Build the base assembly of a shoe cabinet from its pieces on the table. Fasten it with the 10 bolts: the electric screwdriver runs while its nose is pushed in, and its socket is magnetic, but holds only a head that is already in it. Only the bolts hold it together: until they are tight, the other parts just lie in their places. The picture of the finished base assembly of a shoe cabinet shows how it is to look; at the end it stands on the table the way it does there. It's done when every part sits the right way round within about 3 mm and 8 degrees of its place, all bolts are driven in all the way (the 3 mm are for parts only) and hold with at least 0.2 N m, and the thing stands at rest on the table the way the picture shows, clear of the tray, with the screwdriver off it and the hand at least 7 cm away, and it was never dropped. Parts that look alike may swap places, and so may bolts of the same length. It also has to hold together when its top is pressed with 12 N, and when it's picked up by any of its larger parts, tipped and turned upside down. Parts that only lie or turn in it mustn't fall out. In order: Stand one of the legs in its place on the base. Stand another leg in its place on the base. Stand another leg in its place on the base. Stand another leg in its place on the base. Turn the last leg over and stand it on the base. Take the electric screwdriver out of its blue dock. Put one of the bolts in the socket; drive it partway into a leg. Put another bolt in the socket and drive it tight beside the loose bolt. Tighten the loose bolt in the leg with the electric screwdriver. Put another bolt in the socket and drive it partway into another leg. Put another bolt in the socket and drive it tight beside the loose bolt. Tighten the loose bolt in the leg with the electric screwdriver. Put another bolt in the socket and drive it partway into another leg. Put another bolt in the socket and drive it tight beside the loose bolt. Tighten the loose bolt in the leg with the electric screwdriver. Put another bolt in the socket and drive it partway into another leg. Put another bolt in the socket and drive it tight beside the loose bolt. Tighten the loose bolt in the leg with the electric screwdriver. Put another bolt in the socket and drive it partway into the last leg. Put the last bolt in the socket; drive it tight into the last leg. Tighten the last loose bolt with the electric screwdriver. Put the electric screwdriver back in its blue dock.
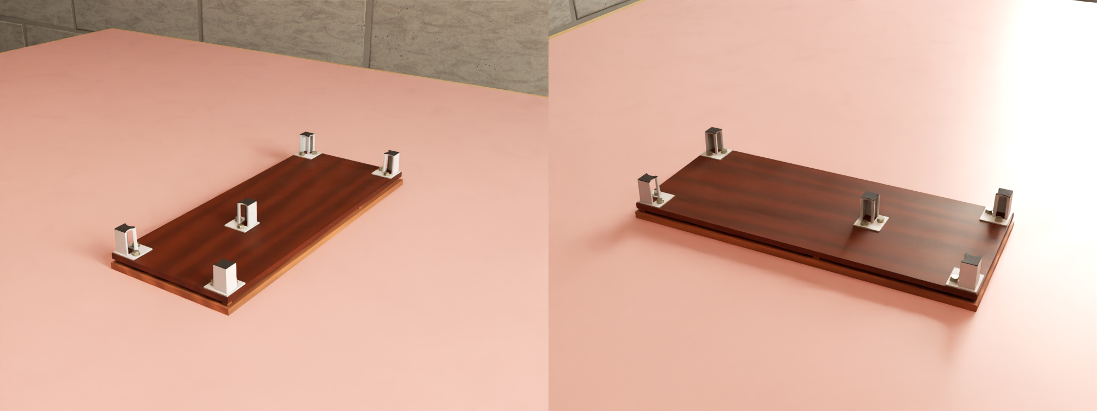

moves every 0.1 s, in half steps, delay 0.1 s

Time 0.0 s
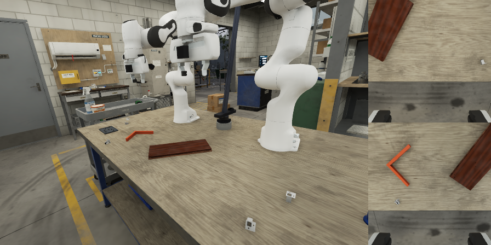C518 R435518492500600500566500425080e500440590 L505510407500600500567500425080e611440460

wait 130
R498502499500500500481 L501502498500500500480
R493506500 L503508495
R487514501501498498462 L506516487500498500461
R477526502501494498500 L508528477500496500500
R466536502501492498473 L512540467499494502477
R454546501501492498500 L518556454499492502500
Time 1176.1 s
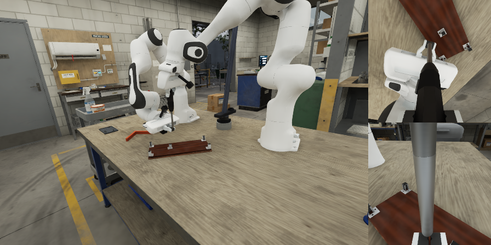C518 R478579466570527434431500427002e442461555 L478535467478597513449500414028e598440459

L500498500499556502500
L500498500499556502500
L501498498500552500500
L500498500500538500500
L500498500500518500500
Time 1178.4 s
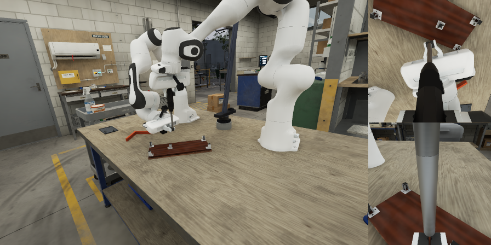C518 R478579466570527434431500427002e442461555 L478535467486597522414499449028e595440457

L500500500500500500500
hold
hold
hold
L500496500
L500492500
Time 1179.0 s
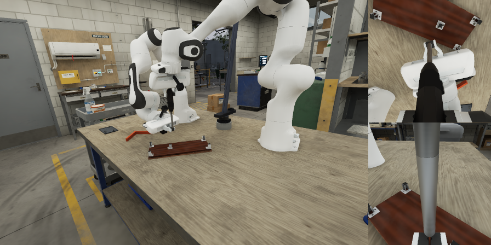C518 R478579466570527434431500427002e442461555 L478535467486597522414499449028e595440457

L500486500
L501480498
L499478497
L498482499
R500502500 L500490500
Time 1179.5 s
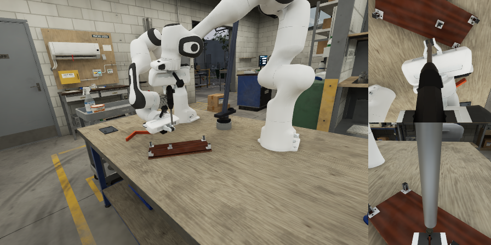C518 R478579466570527434431500427002e442461555 L478531467486597522414499449028e597440457

hold
hold
hold
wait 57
L500504500
L502516501
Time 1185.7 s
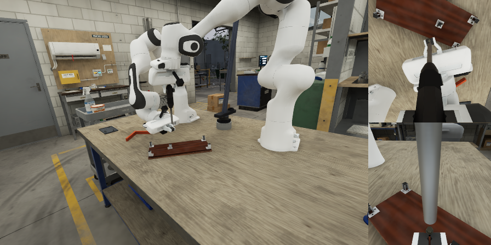C518 R478579466570527434431500427002e442462555 L478530467486597522414499449028e597440457

L503526499
L503520499
R500498500
hold
hold
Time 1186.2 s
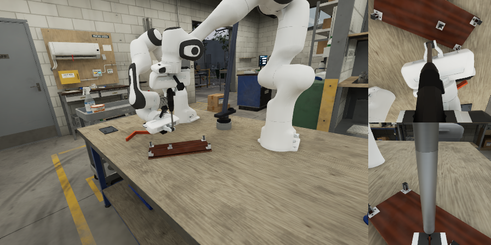C518 R478579466570527434431500427002e442461555 L479534467486597522414499449028e595440457

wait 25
L500500500
L500502500
L500504500
hold
L500502500
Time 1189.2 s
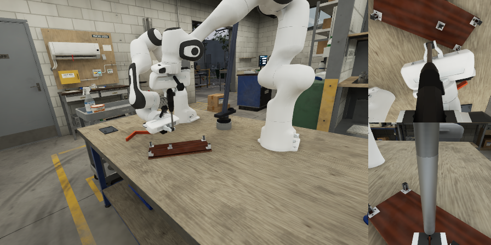C518 R478579466570527434431500427002e442462555 L478535467486597522414499449028e595440457

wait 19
L500502500502496501500
L500500500502484501500
L502500501500470500500
L501500503500458500500
L499500502502452501500
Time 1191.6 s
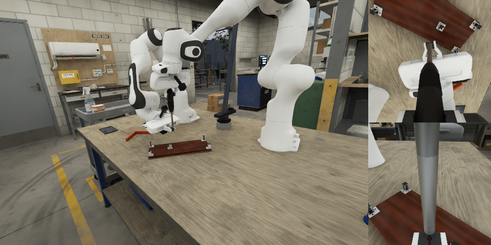C518 R478579466570527434431500427001e442462555 L479535467482597519423499436028e597440458

L500500500503448499500
L500500500503446499500
L500500500503444499500
L501500503503442499500
L501500503503444499500
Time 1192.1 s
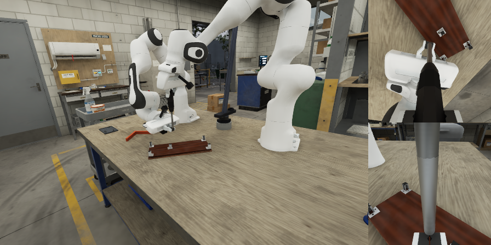C518 R478579466570527434431500427002e442461555 L479535466475596511458499409028e599440460

R498500499 L502500501503446499500
L500500500503446499500
L499498502503454499500
L499498502501480498500
L499500502503512499500
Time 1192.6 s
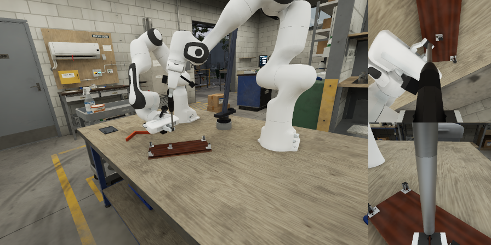C518 R478579466570527434431500427002e442462555 L479535467473596497509500400028e600440462

L500500500503536499500
L500500500500550500500
L500500500499556502500
L498500499500558500500
L500500500498558499500
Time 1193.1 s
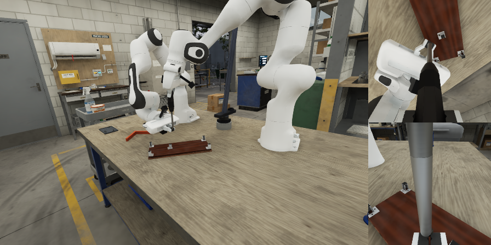C518 R478579466570527434431500427002e442462555 L479535467474596508470500405028e599440460

L501500498498558499500
L501498498499558502500
L501500498500558500500
L500500500500554500500
L500500500500544500500
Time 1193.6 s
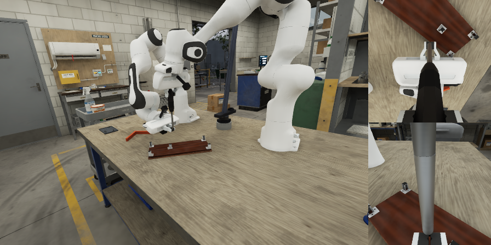C518 R478579466570527434431500427002e442462555 L479535467482596519425499434028e596440457

L500500500500524500500
hold
L500500500500500500500
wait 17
L500496500
L500492500
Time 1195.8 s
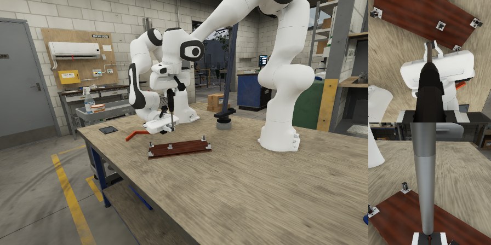C518 R478579466570527434431500427002e442462555 L479535467485596522416499446028e596440457

L498486499
L498478499
L498478499
L499484502
L500492500
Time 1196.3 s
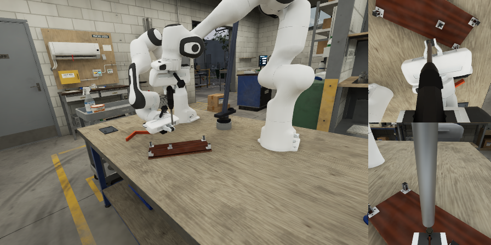C518 R478579466570527434431500427002e442462555 L478531467485596522416499446028e597440457

hold
hold
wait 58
L498504499
L497514501
L499520502
